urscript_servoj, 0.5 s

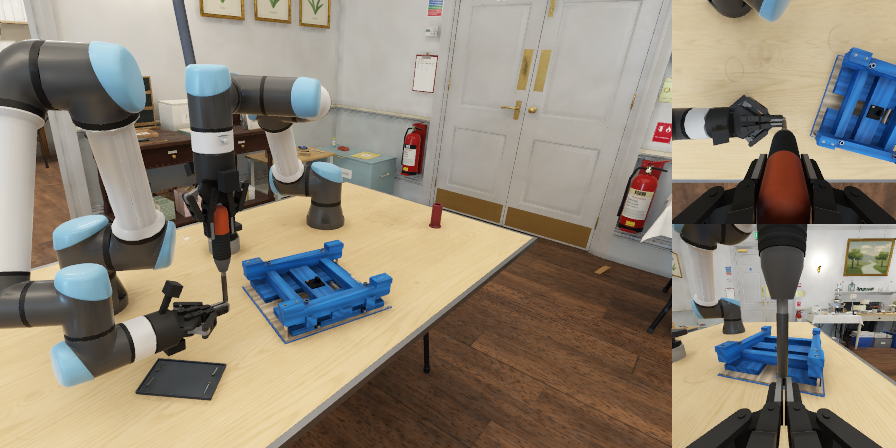R joints -38 20 130 68 38 7, 424 -290 107, -1 100 -9, 100 1 0, 2. L joints 52 41 41 83 90 53, 423 -270 297, 1 0 -100, 0 100 0, 36. Camera 1106 -685 624, -62 69 -38, 73 68 4
servoj([-0.6578, 0.3453, 2.2635, 1.1889, 0.6653, 0.1174]) # right
rq_move(250) # right
servoj([0.9161, 0.7141, 0.7223, 1.4419, 1.5788, 0.9183]) # left
rq_move(147) # left

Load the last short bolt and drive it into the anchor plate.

servoj([-0.6577, 0.3501, 2.2599, 1.1738, 0.6653, 0.1037]) # right
rq_move(255) # right
servoj([0.9154, 0.7123, 0.7234, 1.4432, 1.5780, 0.9169]) # left
rq_move(252) # left
